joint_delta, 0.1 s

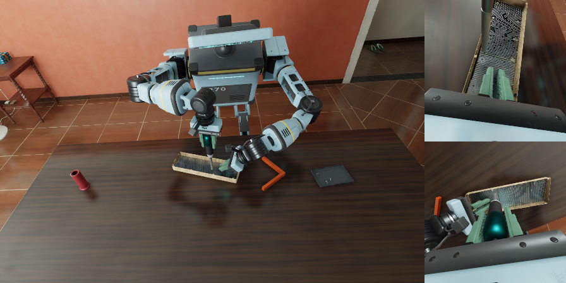R joints 137 23 -92 86 -77 94 80, 549 -90 205, 1 0 -100, -27 -96 0, 34. L joints 108 21 -88 80 -65 57 -61, 532 -42 38, -19 -68 -70, -96 27 0, 9. Torso joints 329. Base. Camera 1240 -23 887, -72 -5 -69, 0 100 -8

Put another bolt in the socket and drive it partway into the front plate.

R497501498503497497502486 L498499499500498498499501 B500500500
